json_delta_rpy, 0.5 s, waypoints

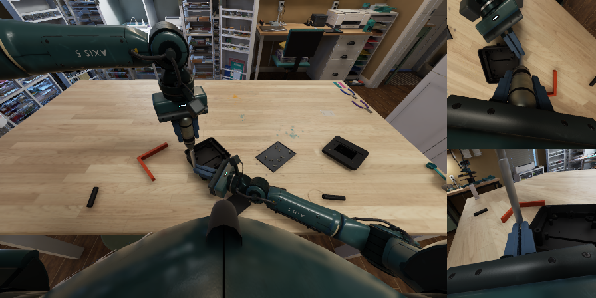R 415 87 826, 42 90 -11, 91 -43 0, 3. L 420 97 980, 0 1 -100, -34 94 1, 33. Base. Head 0 48. Camera 107 0 1272, 67 0 -74, 0 -100 0

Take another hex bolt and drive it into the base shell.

{"right": {"position": {"x": -0.5, "y": -1.2, "z": -1.8}, "rotation": {"roll": -0.9, "pitch": 0.3, "yaw": -0.1}, "grip": 0.00}, "left": {"position": {"x": 1.6, "y": -1.0, "z": -0.8}, "rotation": {"roll": -0.6, "pitch": 0.0, "yaw": 0.8}, "grip": 0.00}, "base": {"forward": 0.0, "left": -0.1, "turn_left": 0.0}, "head": {"pan": 0.1, "tilt": 0.0}}
